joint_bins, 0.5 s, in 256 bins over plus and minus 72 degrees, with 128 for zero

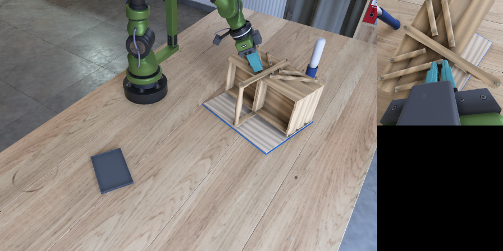R joints -27 0 -8 125 -1 30 -19, 380 141 946, 45 21 -87, 43 -90 0, 11. Camera 708 -728 1533, -41 59 -69, 82 57 1

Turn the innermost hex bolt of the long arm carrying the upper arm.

128 140 128 105 111 170 123 30
